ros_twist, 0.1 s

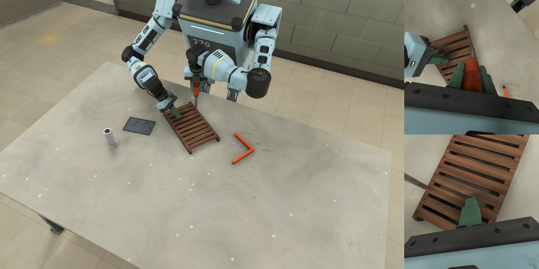R 419 -39 41, 1 62 -79, 100 -1 1, 0. L 327 23 177, 0 -2 -100, -41 91 -2, 29. Base. Camera 1301 524 1118, -58 -28 -76, -43 90 0

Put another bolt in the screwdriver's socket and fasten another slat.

right_twist: {linear: {x: 0.000, y: 0.000, z: 0.000}, angular: {x: 0.00, y: 0.00, z: 0.00}}
right_gripper: {position: 0.000}
left_twist: {linear: {x: -0.005, y: -0.016, z: -0.001}, angular: {x: 0.00, y: 0.00, z: 0.00}}
left_gripper: {position: 0.000}
cmd_vel: {linear: {x: 0.000, y: 0.000}, angular: {z: 0.00}}
